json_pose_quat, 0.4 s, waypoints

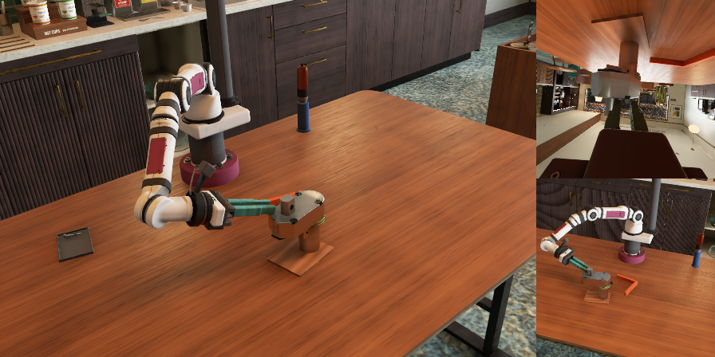R 453 -131 150, 16 94 -31, -99 17 0, 14. Camera 1208 -676 737, -70 52 -49, 61 79 -5
{"arm": {"position": [0.453, -0.131, 0.150], "rotation": [0.448, -0.522, 0.618, 0.381], "gripper": 0.014}}

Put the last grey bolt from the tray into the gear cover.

{"arm": {"position": [0.451, -0.140, 0.169]}}
